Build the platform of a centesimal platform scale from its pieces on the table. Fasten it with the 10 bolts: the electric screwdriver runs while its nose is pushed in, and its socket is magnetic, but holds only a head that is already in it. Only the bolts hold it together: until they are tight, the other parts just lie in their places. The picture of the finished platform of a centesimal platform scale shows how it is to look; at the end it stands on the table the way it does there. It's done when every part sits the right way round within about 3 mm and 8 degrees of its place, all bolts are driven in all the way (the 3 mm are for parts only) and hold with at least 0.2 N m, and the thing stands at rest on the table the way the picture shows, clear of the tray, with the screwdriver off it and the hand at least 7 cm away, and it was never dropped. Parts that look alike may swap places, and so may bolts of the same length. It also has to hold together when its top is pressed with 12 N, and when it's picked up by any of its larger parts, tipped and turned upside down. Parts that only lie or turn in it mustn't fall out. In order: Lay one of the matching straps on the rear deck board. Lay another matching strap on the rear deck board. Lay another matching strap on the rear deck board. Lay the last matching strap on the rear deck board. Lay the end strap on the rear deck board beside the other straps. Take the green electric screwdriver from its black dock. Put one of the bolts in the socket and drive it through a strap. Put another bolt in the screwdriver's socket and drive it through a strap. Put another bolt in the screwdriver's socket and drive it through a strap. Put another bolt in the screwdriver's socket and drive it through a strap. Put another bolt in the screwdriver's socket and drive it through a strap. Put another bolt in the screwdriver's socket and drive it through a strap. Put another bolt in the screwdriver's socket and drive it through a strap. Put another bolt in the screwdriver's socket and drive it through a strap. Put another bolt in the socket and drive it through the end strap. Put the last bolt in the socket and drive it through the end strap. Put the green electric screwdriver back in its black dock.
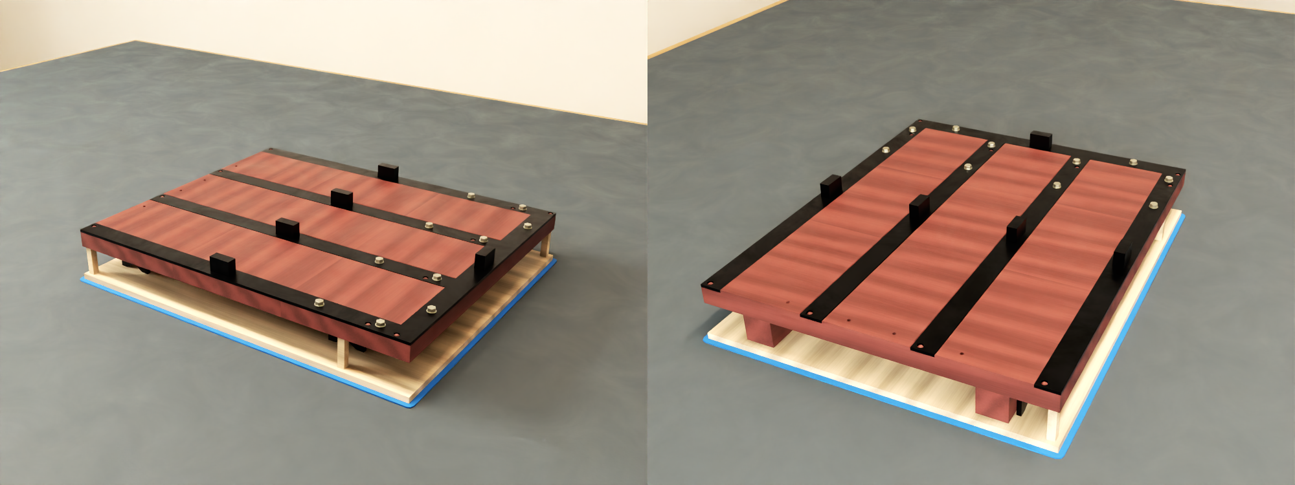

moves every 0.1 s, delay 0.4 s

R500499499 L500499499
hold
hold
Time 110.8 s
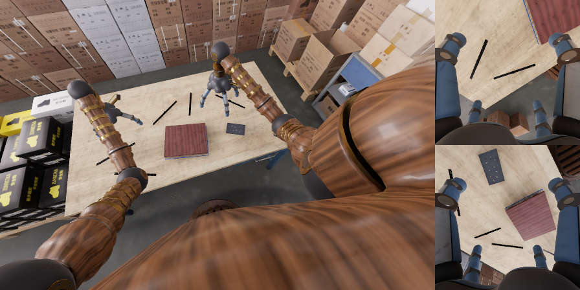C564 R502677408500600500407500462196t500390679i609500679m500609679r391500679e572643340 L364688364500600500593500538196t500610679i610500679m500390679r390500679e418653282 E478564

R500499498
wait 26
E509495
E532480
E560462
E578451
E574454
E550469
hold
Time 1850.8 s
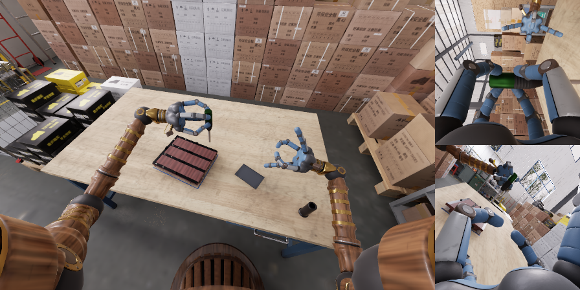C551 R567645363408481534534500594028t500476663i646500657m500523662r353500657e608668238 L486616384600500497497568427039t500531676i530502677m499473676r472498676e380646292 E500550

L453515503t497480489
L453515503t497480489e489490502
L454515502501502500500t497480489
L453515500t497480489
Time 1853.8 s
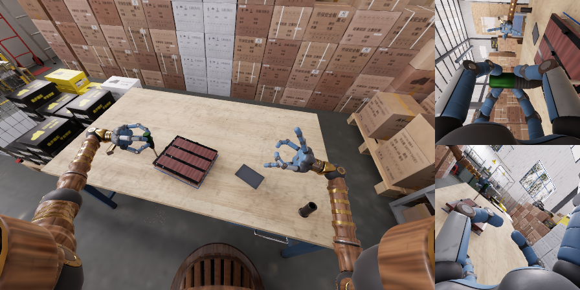C551 R567645363408481533534500594029t500476663i646500657m500524663r354500657e609668238 L408654386600500493494568427039t500531676i530502676m499473676r472498676e369635293 E500550

Lt497480489
Lt497480489
Lt497480489
Lt497480489
Lt497480489
Lt497480489
Lt497480489
Lt497480489
Lt497480489
Lt497480489
Lt497480489
Lt497480489
Lt497480489
Lt497480489
Lt497480489
Lt497480489m519530480
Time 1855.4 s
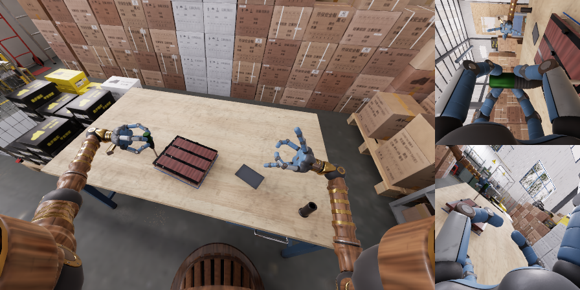C551 R567645363408481533534500594029t500476663i646500657m500524663r354500657e609668238 L408654386600500493494568427039t500531676i530502676m499473676r472498676e369635293 E500550

Lt497480489
Lt497480489
Lt497480489
Lt497480489
Lt497480489
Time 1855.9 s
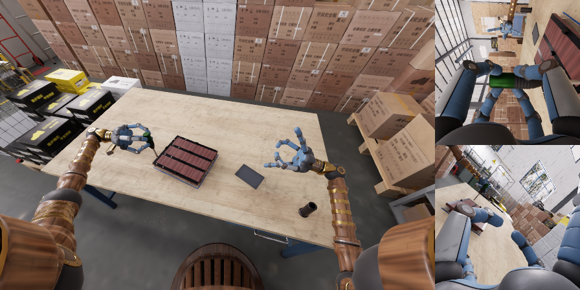C551 R567645363408481533534500594029t500476663i646500657m500524663r354500657e609668238 L408654386600500493494568427039t500531676i530502676m499473676r472498676e369635293 E500550

Lt497480489
Lt497480489
Lt497480489
Lt497480489
Lt497480489
Lt497480489
Lt497480489
Lt497480489
Lt497480489
Lt497480489
Lt497480489
Lt497480489
Lt497480489
Lt497480489
Lt497480489
Lt497480489
Lt497480489
Lt497480489
Lt497480489
Lt497480489
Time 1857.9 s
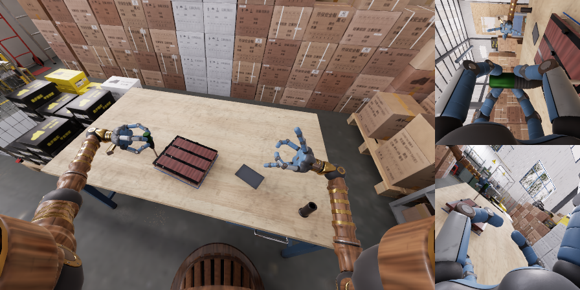C551 R567645363408481533534500594029t500476663i646500657m500524663r354500657e609668238 L408654386600500493494568427039t500531676i530502676m499473676r472498676e369635293 E500550

Lt497480489
Lt497480489
L501499498t497480489
L500501498t497480489
L500502499t497480489
L500501501t497480489
L500499500t497480489
L500498498t497480489
L501499497t497480489
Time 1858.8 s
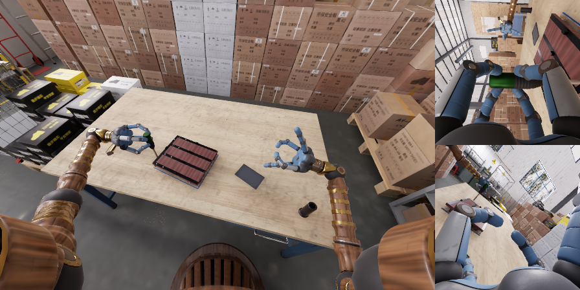C551 R567645363408481533534500594029t500476663i646500657m500524663r354500657e609668238 L408655386600500493495568427039t500531676i530502676m499473676r472498676e369635293 E500550

L502499498t497480489
L501499500t497480489
L499499500t497479489
L499499498t497479489
